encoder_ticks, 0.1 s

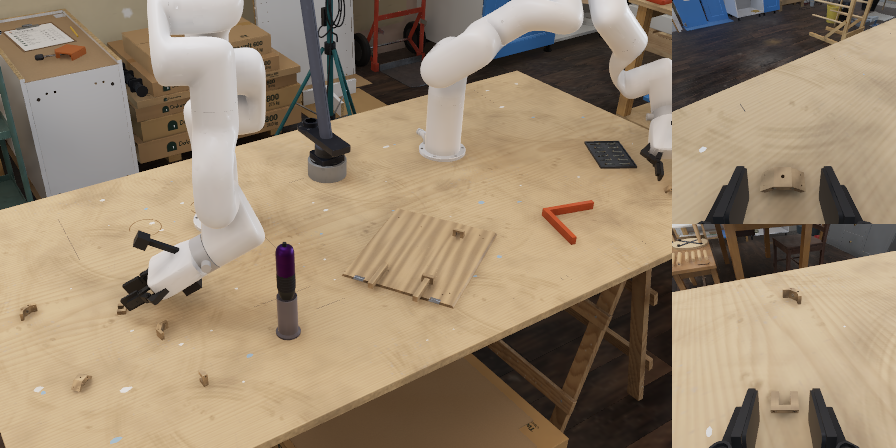R joints -14 15 -7 151 -79 61 163, 272 -609 43, -35 -80 -48, -92 40 0, 38. L joints -35 52 -31 93 84 89 -143, 515 693 43, 67 -56 -48, -64 -77 0, 54. Camera 1516 -924 983, -71 45 -54, 53 85 0
1888,2216,1965,3766,1149,2743,3905,38,1655,2641,1690,3108,2999,3062,422,54

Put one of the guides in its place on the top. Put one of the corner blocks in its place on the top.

1878,2240,1955,3759,1124,2724,3924,38,1657,2653,1699,3107,3008,3051,415,54
